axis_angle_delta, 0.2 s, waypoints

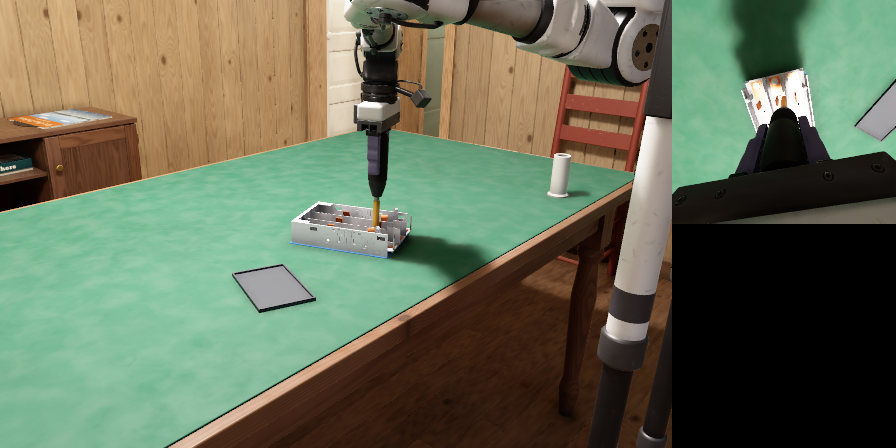R 620 52 921, 1 1 -100, -35 94 0, 36. Base. Camera -87 933 1224, 64 -69 -35, -73 -68 0

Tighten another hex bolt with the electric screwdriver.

position: 0.0 0.0 -0.6; rotation: -0.72 0.67 -0.18 0.4; gripper: 0.0
base: 0.0 0.0 0.0
